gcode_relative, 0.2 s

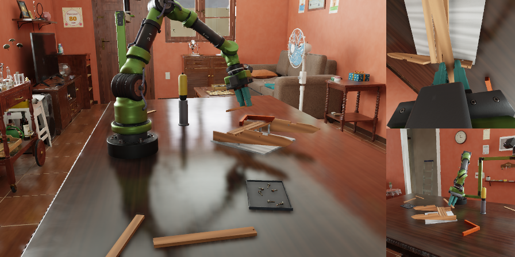R 427 136 117, 24 -30 -92, -72 58 -37, 17. Camera 73 -1130 382, 11 96 -27, 99 -12 -2

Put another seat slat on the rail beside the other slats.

G91 G1 X-1.1 Y-11.4 Z-5.1 A0.9 B-2.2 C-5.6 S0.5
